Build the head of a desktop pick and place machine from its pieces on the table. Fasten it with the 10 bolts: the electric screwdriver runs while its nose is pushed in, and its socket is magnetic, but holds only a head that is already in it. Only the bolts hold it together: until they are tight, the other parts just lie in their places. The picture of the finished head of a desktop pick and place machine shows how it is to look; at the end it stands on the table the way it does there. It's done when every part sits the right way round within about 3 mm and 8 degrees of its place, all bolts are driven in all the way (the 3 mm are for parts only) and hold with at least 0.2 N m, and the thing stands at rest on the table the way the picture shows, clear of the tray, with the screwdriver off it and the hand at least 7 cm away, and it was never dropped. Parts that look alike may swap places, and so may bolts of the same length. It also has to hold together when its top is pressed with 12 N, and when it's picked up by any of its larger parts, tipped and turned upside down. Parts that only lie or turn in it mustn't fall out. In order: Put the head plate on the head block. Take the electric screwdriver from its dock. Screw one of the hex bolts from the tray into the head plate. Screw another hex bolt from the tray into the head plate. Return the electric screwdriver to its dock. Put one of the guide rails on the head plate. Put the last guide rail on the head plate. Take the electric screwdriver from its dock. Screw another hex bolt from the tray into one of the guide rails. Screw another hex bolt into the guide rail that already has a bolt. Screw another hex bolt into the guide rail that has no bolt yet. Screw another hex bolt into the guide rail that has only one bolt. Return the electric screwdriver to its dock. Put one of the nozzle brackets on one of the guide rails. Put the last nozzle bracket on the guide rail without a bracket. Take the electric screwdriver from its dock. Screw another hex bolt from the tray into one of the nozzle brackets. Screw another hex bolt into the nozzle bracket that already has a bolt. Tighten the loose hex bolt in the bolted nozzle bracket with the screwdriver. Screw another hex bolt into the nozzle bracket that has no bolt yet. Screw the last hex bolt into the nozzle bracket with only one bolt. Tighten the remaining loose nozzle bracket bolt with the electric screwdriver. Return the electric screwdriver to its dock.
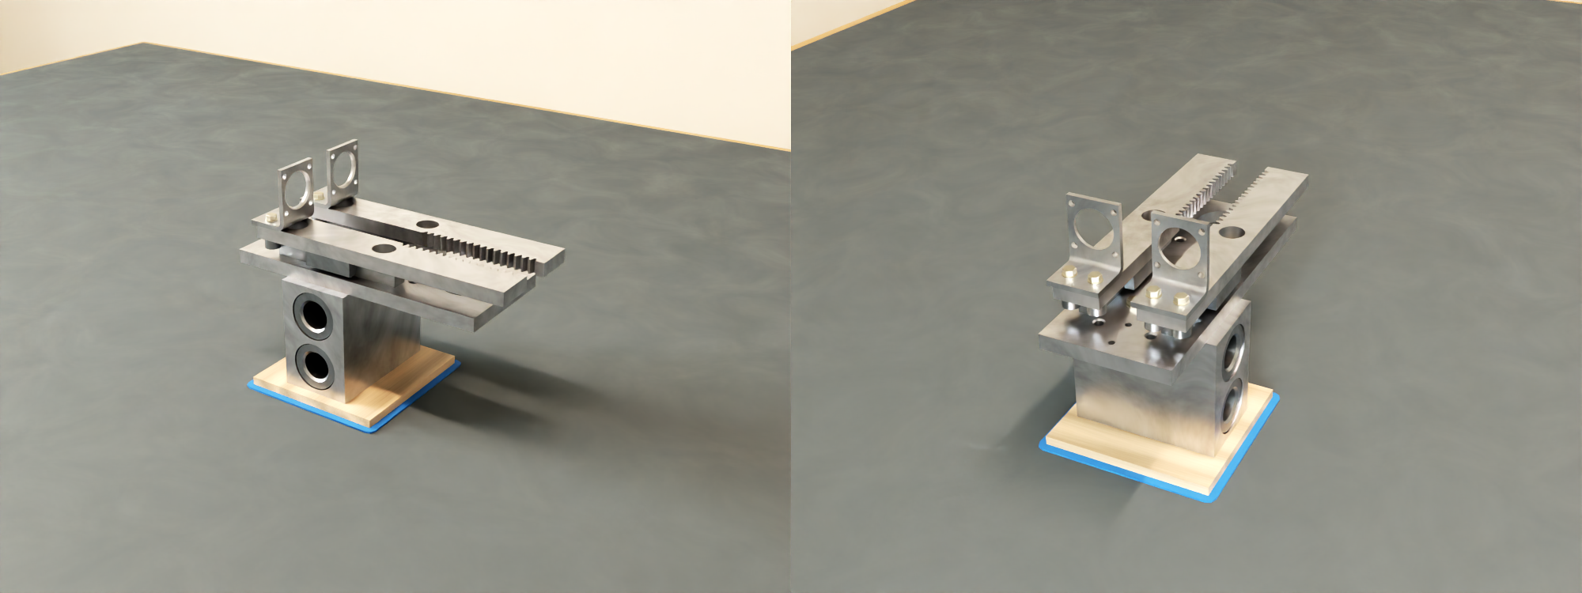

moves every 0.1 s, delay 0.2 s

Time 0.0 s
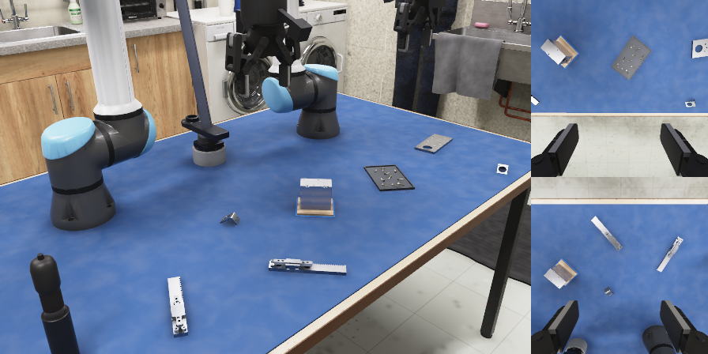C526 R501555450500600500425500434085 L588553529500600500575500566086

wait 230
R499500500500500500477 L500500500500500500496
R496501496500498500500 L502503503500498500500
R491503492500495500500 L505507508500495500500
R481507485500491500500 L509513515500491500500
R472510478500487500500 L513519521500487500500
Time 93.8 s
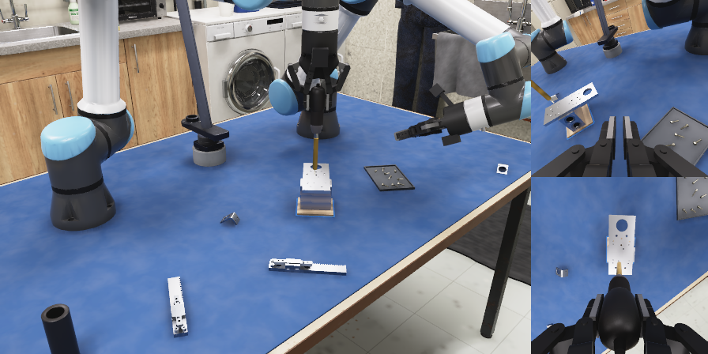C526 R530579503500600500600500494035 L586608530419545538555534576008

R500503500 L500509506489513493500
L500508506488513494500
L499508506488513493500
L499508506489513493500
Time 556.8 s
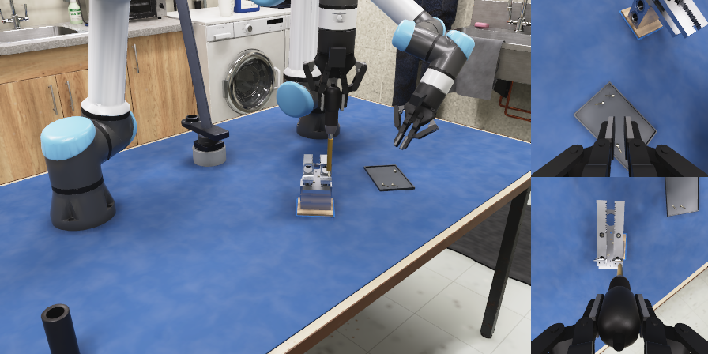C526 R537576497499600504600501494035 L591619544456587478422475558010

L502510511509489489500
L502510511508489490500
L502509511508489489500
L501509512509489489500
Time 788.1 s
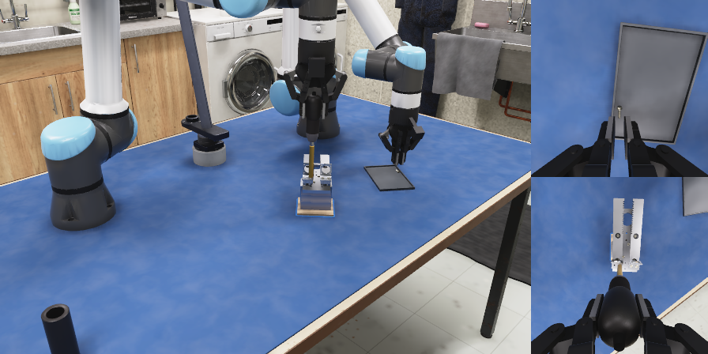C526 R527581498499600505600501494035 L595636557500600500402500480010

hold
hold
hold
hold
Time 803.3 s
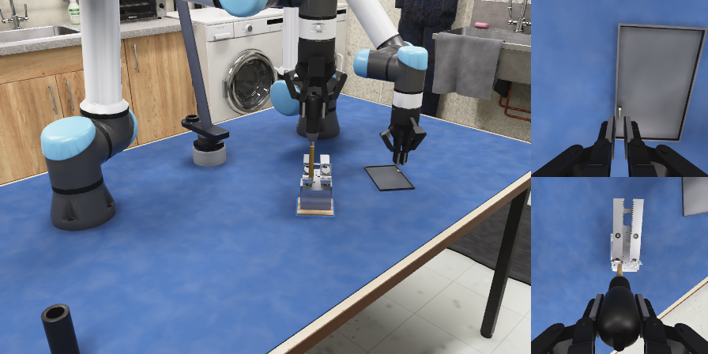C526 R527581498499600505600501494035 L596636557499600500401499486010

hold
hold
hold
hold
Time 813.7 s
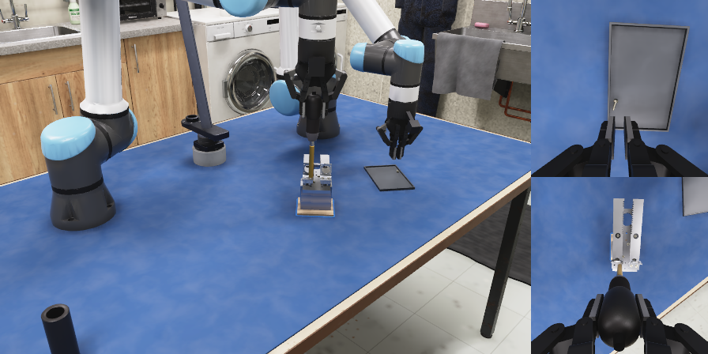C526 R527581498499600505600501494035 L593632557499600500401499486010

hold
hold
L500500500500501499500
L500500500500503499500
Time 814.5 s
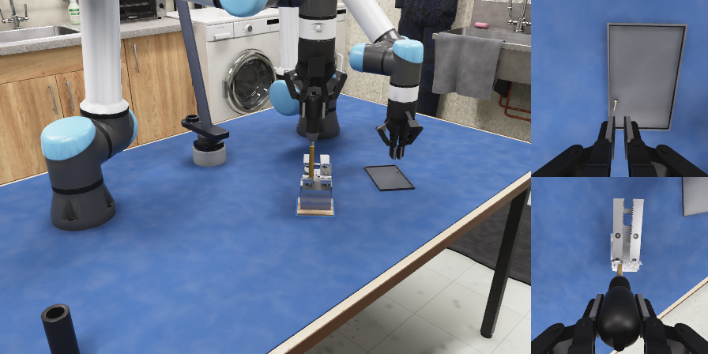C526 R527581498499600505600501494035 L593632557500600500400500492010

L501499500500516500500
L501500500500516500500
L501499500500516500500
L501499500500516500500
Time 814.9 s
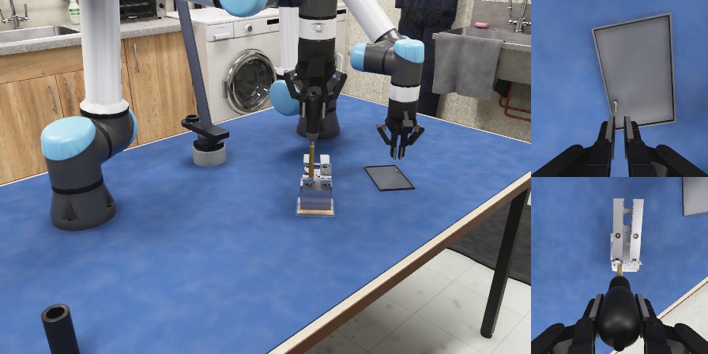C526 R527581498499600505600501494035 L594632557500600500401500514010

L502499500500516500500
L502499499500516500500
L501499499500516500500
L501500500500517500500
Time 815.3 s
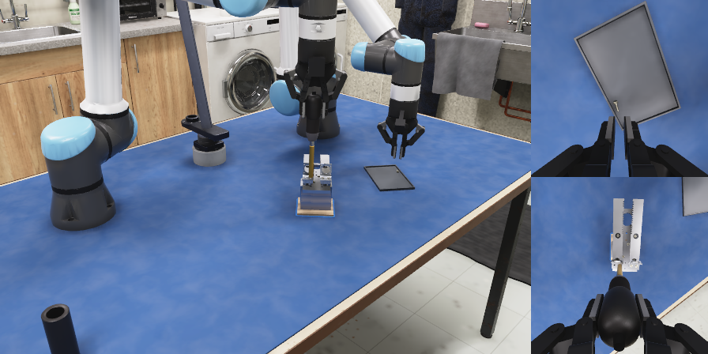C526 R527581498499600505600501494035 L594631557500600500408500538010

L501500500500516500500
L501499500500516500500
L501499500500516500500
L502499500500516500500
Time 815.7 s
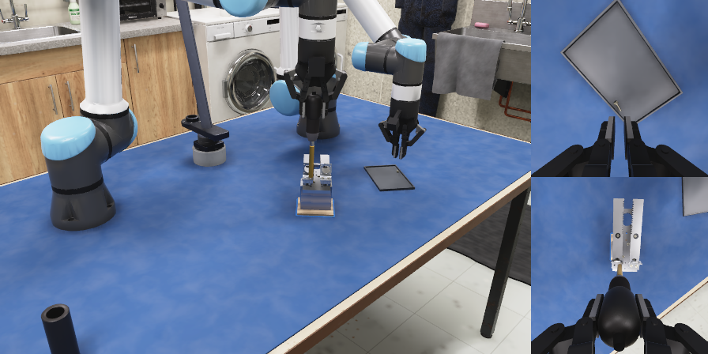C526 R527581498499600505600501494035 L595631557500600500420500560010

L502499499500516500500
L501499499500516500500
L501499500500516500500
L501499500500516500500
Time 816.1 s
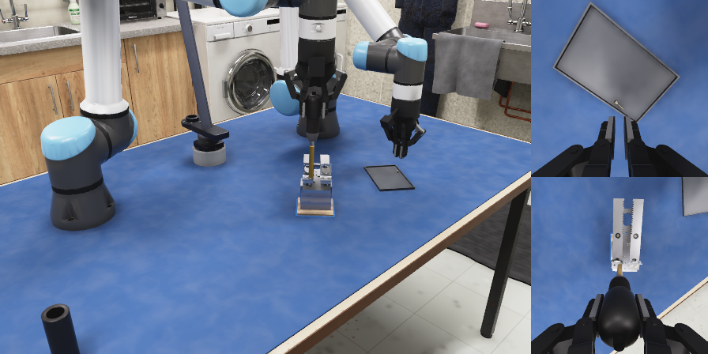C526 R527581498499600505600501494035 L595631557500600500437500578010

L501499500500516500500
L501499500500516500500
L502499499500516500500
L502500499500516500500
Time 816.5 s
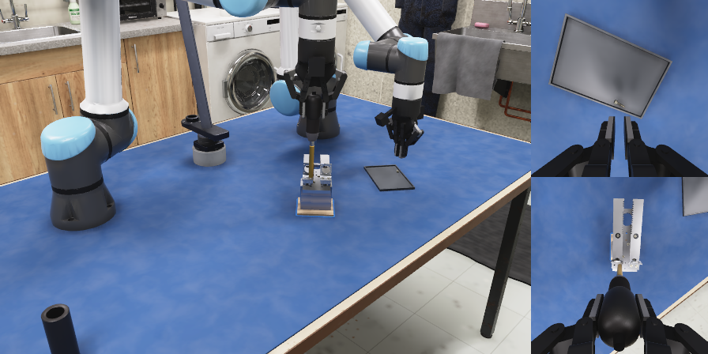C526 R527581498499600505600501494035 L596630557500600500458500591010

L501502500500514500500
L501505500500511500500
L500508500500508500500
L500510500
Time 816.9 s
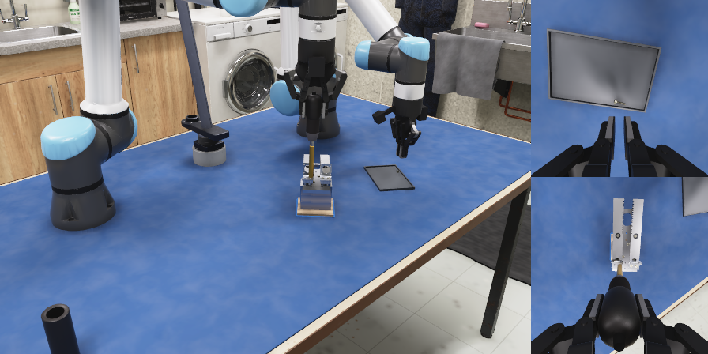C526 R527581498499600505600501494035 L596631557500600500480500598010

L500511500500501500500
L500509500
L500506500
hold
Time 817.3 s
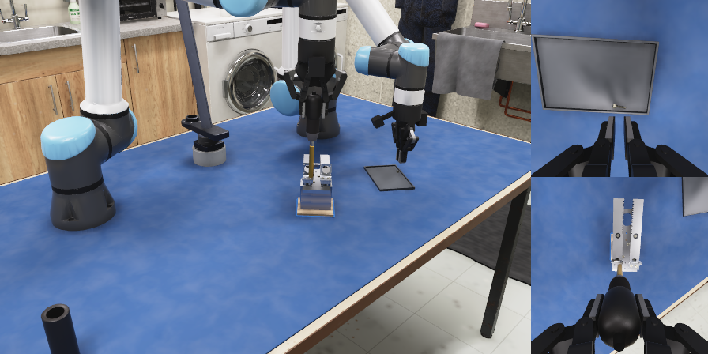C526 R527581498499600505600501494035 L596635557500600500485500599010

hold
hold
hold
hold
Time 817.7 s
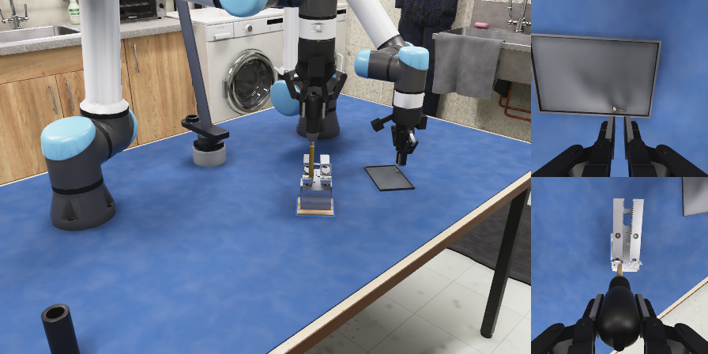C526 R527581498499600505600501494035 L596636557500600500485500599010

hold
hold
hold
hold
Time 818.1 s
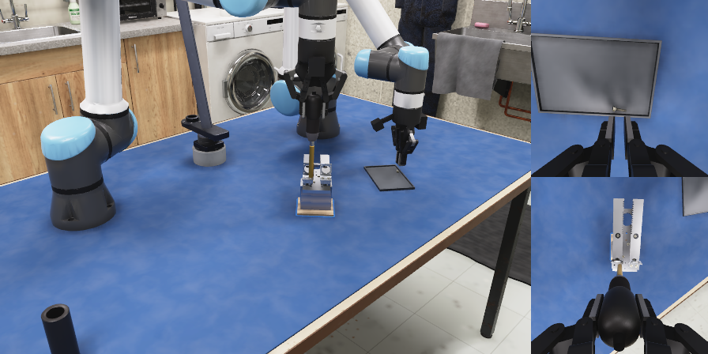C526 R527581498499600505600501494035 L596636557500600500485500599010

hold
hold
hold
hold
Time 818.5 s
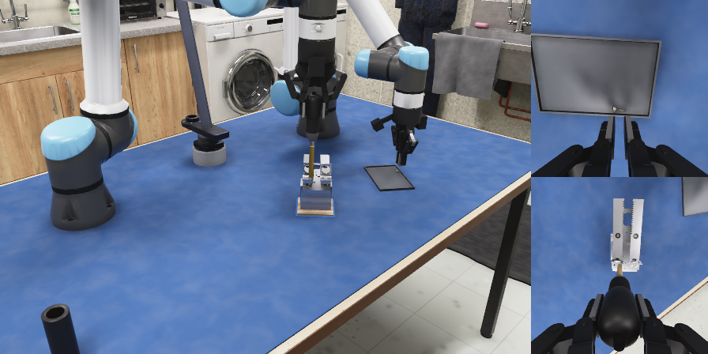C526 R527581498499600505600501494035 L596636557500600500485500599010

hold
hold
hold
hold
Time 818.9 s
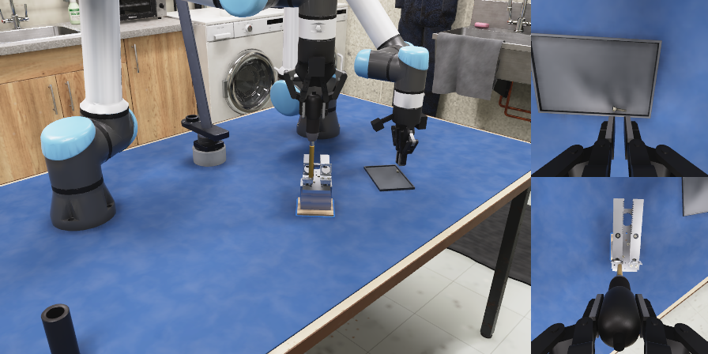C526 R527581498499600505600501494035 L596636557500600500485500599010

hold
hold
hold
hold
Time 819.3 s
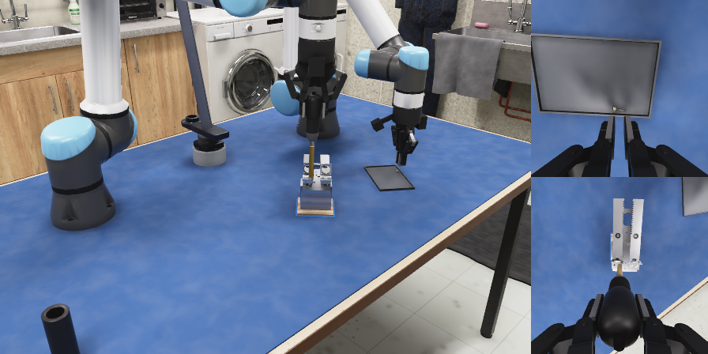C526 R527581498499600505600501494035 L596636557500600500485500599010

hold
hold
hold
hold
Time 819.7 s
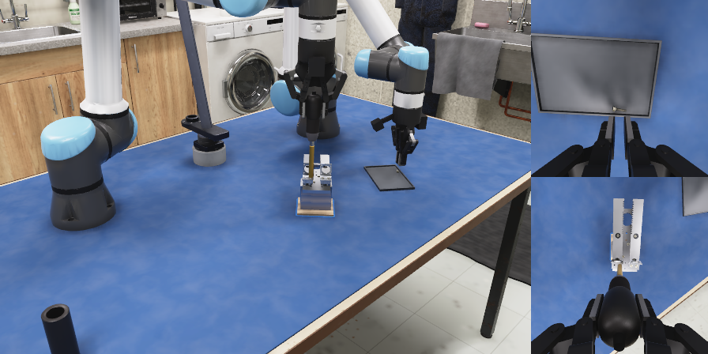C526 R527581498499600505600501494035 L596636557500600500485500599010

hold
hold
hold
hold
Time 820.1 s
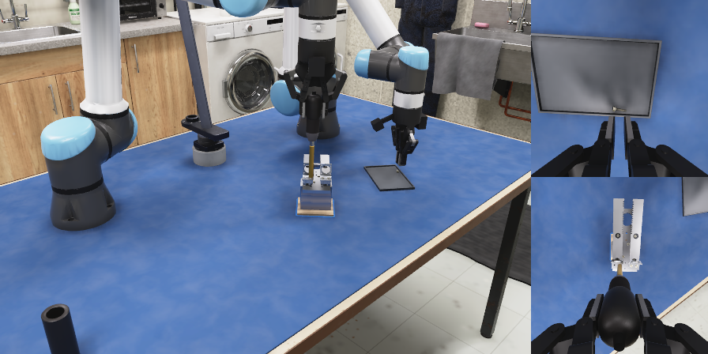C526 R527581498499600505600501494035 L596636557500600500485500599010

hold
hold
hold
hold
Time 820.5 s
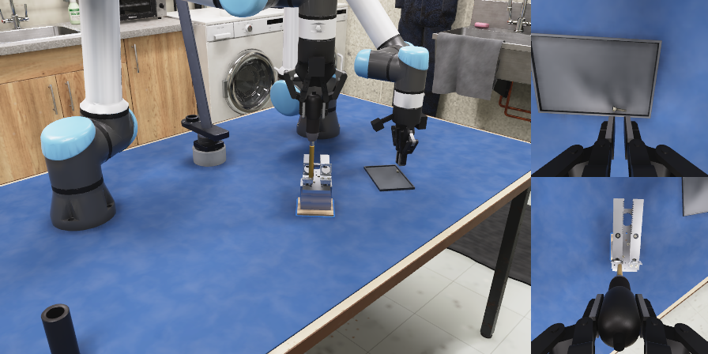C526 R527581498499600505600501494035 L596636557500600500485500599010

hold
hold
hold
hold
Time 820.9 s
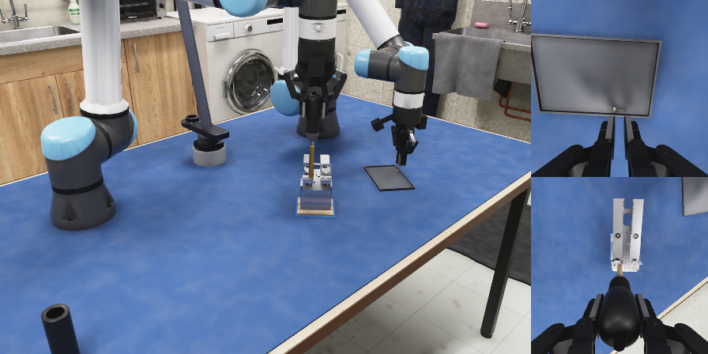C526 R527581498499600505600501494035 L596636557500600500485500599010

hold
hold
hold
hold
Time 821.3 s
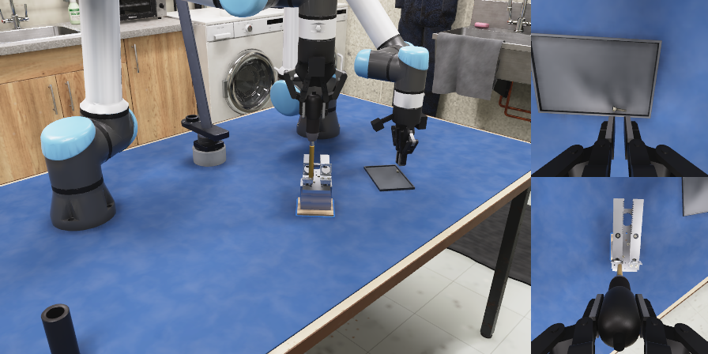C526 R527581498499600505600501494035 L596636557500600500485500599010

hold
hold
hold
hold
